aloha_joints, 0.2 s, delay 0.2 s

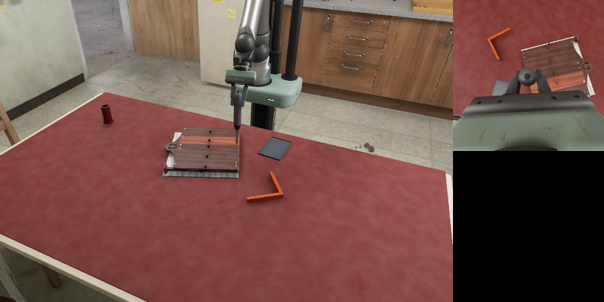R joints -19 13 -9 115 7 17 -6, 589 109 995, 57 11 -82, 20 -98 0, 31. Torso joints 452. Base. Camera 1690 539 1616, -75 -32 -58, -40 92 0
[-0.329, 0.225, -0.151, 1.999, 0.115, 0.300, -0.104, 0.28, 0.452, 0.000, 0.000, 0.000]

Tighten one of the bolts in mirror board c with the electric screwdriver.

[-0.346, 0.240, -0.166, 1.985, 0.102, 0.295, -0.073, 0.00, 0.452, 0.000, 0.000, 0.000]
